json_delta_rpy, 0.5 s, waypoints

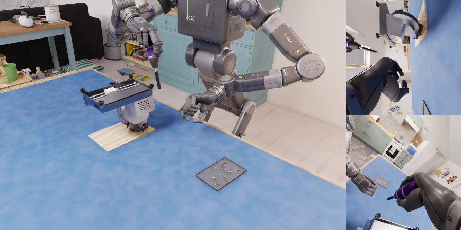R 436 105 329, 8 33 -94, 12 93 34, 28, tips 16 27 124, 24 71 125, 6 70 125, -10 43 56, -22 42 51. L 383 249 95, 74 41 -53, -62 73 -29, 4, tips 17 -33 107, 18 -61 108, 6 -44 74, -10 -41 65, -21 -39 59. Base. Camera 1058 834 621, -62 -62 -49, -71 70 0

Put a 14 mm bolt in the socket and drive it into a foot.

{"right": {"position": {"x": 83.2, "y": -73.3, "z": 53.8}, "rotation": {"roll": 3.3, "pitch": 4.2, "yaw": -10.8}, "grip": 0.14, "thumb": {"thumb_x": 2.2, "thumb_y": 31.1, "thumb_z": -12.1}, "index": {"index_x": -2.6, "index_y": -15.7, "index_z": -4.8}, "middle": {"middle_x": -0.4, "middle_y": -14.6, "middle_z": -5.1}, "ring": {"ring_x": -0.1, "ring_y": -0.4, "ring_z": 0.4}, "little": {"little_x": 0.4, "little_y": 0.0, "little_z": -0.1}}, "left": {"position": {"x": 18.5, "y": 85.2, "z": -14.8}, "rotation": {"roll": -20.3, "pitch": 17.0, "yaw": 23.9}, "index": {"index_x": -0.1, "index_y": 0.1, "index_z": -0.1}, "middle": {"middle_x": -0.1, "middle_y": -0.2, "middle_z": 0.1}, "ring": {"ring_x": -0.1, "ring_y": 0.1, "ring_z": 0.1}, "little": {"little_x": 0.1, "little_y": -0.1, "little_z": 0.5}}, "base": {"forward": -0.2, "left": 0.3, "turn_left": 0.0}}
